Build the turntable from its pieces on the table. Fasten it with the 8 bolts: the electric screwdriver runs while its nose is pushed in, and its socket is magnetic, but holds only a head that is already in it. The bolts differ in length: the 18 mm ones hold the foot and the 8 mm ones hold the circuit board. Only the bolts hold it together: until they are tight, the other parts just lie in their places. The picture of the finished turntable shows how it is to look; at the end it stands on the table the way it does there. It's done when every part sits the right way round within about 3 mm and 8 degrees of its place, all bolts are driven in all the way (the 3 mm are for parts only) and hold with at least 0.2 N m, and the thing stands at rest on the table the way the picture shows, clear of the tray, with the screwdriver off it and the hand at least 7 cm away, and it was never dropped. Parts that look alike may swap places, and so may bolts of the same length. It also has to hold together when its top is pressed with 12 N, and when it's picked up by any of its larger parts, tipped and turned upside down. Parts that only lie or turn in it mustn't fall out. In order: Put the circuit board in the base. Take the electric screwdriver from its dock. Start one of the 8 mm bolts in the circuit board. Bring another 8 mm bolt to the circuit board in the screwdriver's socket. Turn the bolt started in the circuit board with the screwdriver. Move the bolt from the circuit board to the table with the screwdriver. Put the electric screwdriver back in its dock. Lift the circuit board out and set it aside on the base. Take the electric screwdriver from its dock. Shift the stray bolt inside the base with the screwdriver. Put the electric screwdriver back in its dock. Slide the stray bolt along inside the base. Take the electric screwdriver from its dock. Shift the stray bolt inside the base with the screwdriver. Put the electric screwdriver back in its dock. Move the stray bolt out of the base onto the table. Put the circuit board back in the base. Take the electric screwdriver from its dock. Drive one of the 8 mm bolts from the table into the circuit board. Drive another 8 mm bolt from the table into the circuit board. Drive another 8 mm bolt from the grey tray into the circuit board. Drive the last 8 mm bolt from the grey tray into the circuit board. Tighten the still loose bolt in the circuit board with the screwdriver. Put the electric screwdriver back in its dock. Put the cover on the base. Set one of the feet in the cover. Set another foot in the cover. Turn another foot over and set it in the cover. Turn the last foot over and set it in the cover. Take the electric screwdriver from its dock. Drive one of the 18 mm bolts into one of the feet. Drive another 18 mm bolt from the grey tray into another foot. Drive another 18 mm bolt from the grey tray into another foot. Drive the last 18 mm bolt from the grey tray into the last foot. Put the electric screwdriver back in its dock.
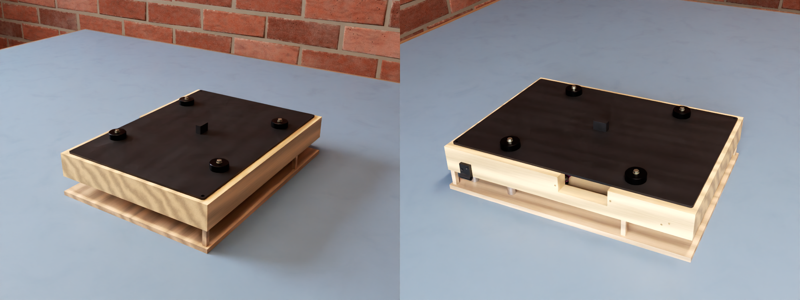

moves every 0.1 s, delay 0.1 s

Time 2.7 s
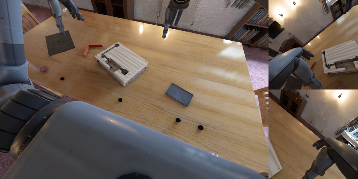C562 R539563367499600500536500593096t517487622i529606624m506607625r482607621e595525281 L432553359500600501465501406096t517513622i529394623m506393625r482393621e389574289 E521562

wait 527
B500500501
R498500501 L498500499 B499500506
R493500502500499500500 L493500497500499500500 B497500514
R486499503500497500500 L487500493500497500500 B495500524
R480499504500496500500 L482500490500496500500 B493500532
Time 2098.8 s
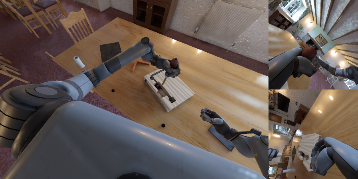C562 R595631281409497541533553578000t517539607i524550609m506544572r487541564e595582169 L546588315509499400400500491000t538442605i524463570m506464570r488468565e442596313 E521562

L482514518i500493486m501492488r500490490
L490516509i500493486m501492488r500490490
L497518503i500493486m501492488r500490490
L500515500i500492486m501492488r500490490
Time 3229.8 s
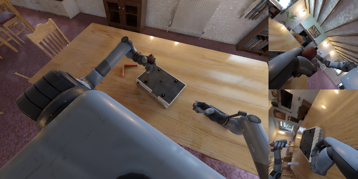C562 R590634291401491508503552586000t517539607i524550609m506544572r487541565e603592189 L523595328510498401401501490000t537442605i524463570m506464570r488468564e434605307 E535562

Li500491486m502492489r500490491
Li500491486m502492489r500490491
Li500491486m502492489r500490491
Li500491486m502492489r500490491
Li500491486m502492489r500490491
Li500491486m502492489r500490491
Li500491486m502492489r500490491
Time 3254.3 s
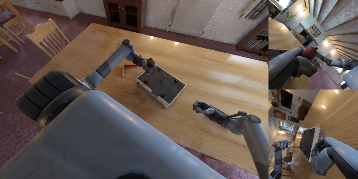C562 R590634291401491508503552586000t517539607i524550609m506544572r487541565e603592189 L523600327510500401401501490000t537442605i524463570m506464570r488468564e434606306 E535562

L500503500i500491486m502492489r500490491
L500504500i500491486m502492489r500490491
Li500491486m502492489r500490491
Li500491486m502492489r500490491
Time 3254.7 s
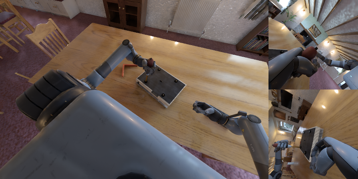C562 R590634291401491508503552586000t517539607i524550609m506544572r487541565e603593190 L523600327510500401401501490000t537442605i524463570m506464570r488468564e434606306 E535562

Li500491486m502492489r500490491
Li500491486m502492489r500490491
Li500491486m502492489r500490491
L499504500i500491486m502492489r500490491
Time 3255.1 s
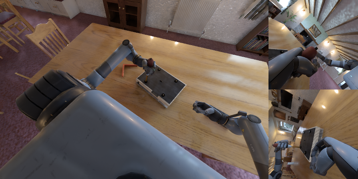C562 R590634291401491508503552586000t517539607i524550609m506544572r487541565e604592190 L523601327510500401401501490000t537442605i524463570m506464570r488468564e434606306 E535562

Li500491486m502492489r500490491
L500503499i500491486m502492489r500490491
Li500491486m502492489r500490491
L500504500i500491486m502492489r500490491
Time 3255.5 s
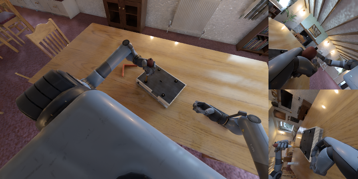C562 R590634291401491508503552586000t517539607i524550609m506544572r487541565e604592190 L523601327510500401401501490000t537442605i524463570m506464570r488468564e434606306 E535562

Li500491486m502492489r500490491
Li500491486m502492489r500490491
Li500491486m502492489r500490491
Li500491486m502492489r500490491
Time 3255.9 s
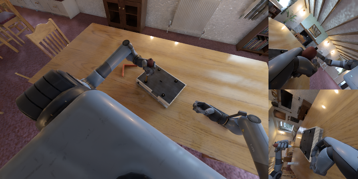C562 R590634291401491508503552586000t517539607i524550609m506544572r487541565e604593190 L523601327510500401401501490000t537442605i524463570m506464570r488468564e434606306 E535562

Li500491486m502492489r500490491
Li500491486m502492489r500490491
Li500491486m502492489r500490491
L500504499i500491486m502492489r500490491
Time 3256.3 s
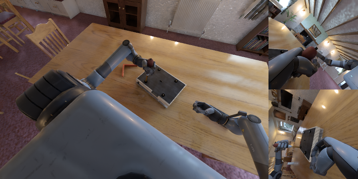C562 R590634291401491508503552586000t517539607i524550609m506544572r487541565e604592190 L523601327510500401401501490000t537442605i524463570m506464570r488468564e434606306 E535562

Li500491486m502492489r500490491
Li500491486m502492489r500490491
L499503500i500491486m502492489r500490491
Li500491486m502492489r500490491
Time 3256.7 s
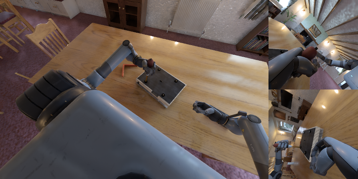C562 R590634291401491508503552586000t517539607i524550609m506544572r487541565e604593190 L523601327510500401401501490000t537442605i524463570m506464570r488468564e434606306 E535562

Li500491486m502492490r500490491
L500504500i500491486m502492490r500490491
Li500491486m502492489r500490491
Li500491486m502492489r500490491
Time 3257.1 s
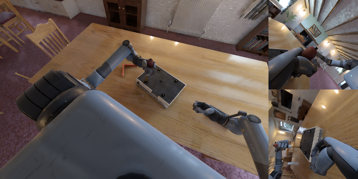C562 R590634291401491508503552586000t517539607i524550609m506544572r487541565e604593190 L523602327510500401401501490000t537442605i524463570m506464570r488468564e434606306 E535562

Li500491486m502492489r500490491
Li500491486m502492489r500490491
Li500491486m502492489r500490491
L499504499i500491486m502492489r500490491
